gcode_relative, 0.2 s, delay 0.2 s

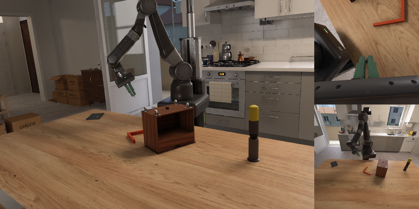R 285 -222 210, -5 48 -88, 70 -61 -37, 6. Base. Camera 1608 633 503, -86 -45 -23, -45 89 -7

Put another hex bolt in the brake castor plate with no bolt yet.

G91 G1 X14.1 Y41.8 Z6.9 A-3.7 B1.6 C5.2 S1.7
